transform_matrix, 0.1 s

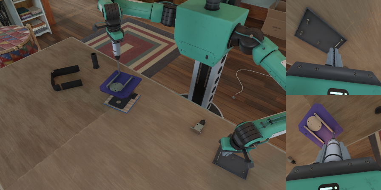R 495 -286 299, 0 0 -100, -34 -94 0, 36. L 519 411 58, -9 -17 -98, 62 -78 8, 2. Base. Camera 1095 444 883, -52 -48 -70, -66 75 -2
right matrix: 0.939 -0.344 -0.004 0.495 -0.344 -0.939 -0.004 -0.286 -0.002 0.005 -1.000 0.299; gripper: 0.036
left matrix: 0.782 0.618 -0.085 0.519 0.600 -0.782 -0.171 0.411 -0.172 0.082 -0.982 0.058; gripper: 0.002
base: 0.000 0.000 0.000

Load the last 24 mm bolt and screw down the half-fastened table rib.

right matrix: 0.939 -0.344 -0.005 0.495 -0.344 -0.939 0.001 -0.286 -0.005 0.001 -1.000 0.295; gripper: 0.026
left matrix: 0.668 0.736 -0.108 0.519 0.705 -0.673 -0.224 0.392 -0.237 0.074 -0.969 0.062; gripper: 0.000
